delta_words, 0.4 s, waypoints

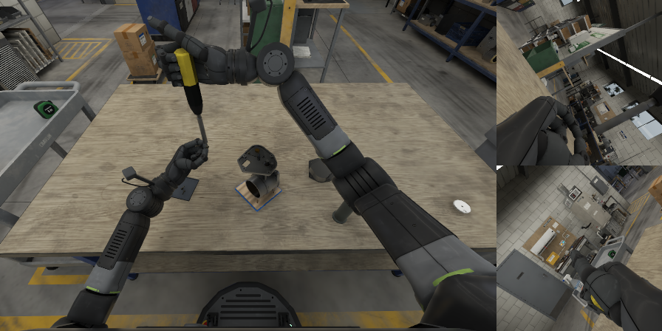R -172 167 356, -82 2 -57, -57 2 82, 0, tips 66 95 80, 22 47 75, 5 45 76, -12 45 76, -29 48 75. L -108 412 392, 95 -25 17, 18 0 -98, 0, tips 19 -41 106, 19 -54 108, 7 -45 63, -11 -43 56, -22 -42 51. Base. Head 0 50. Camera 1410, 0 78 63, 100 0 0

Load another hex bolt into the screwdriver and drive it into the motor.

R right 0 tipright 1t499500501i500500497m500500495r500500497l500500499 L up 10 near 2 tipnear 1 cw 6 tipright 3t501494496i500503497m500500501r500500500l500500500 B500500500
